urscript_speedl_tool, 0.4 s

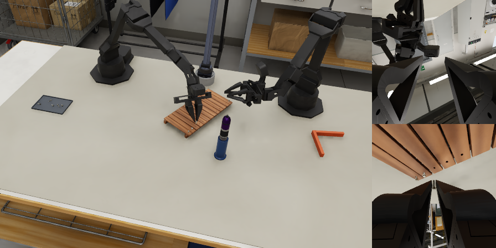R 74 825 901, 18 80 -57, 96 0 30, 6. L 191 691 908, -99 -1 -13, 13 -26 -96, 36. Camera 887, 3 69 73, 100 -4 0

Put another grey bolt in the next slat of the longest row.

speedl(in_tool([0.010, 0.003, 0.009, -0.01, 0.00, 0.00]), a=5) # right
rq_move(248) # right
speedl(in_tool([0.000, 0.000, 0.000, 0.00, 0.00, 0.00]), a=5) # left
rq_move(118) # left
